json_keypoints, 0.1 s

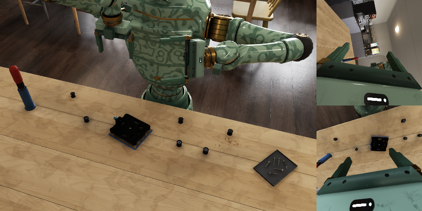R 400 -99 344, -1 0 -100, 0 100 0, 110. L 516 118 432, 54 -84 7, -37 -16 92, 110. Base. Camera 1168 294 917, -68 -20 -71, -30 95 2
{"right": {"points": [400.9, -98.6, 464.0, 400.1, -163.5, 344.0, 400.3, -33.5, 344.1]}, "left": {"points": [451.0, 218.1, 423.0, 492.1, 107.3, 491.1, 539.7, 127.8, 371.9]}, "base": [0.0, 0.0, 0.000]}

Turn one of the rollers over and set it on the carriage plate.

{"right": {"points": [401.0, -98.7, 463.8, 400.1, -163.6, 343.8, 400.3, -33.7, 343.9]}, "left": {"points": [433.2, 225.9, 403.6, 434.7, 98.0, 451.3, 519.1, 130.2, 357.9]}, "base": [0.0, 0.2, 0.000]}
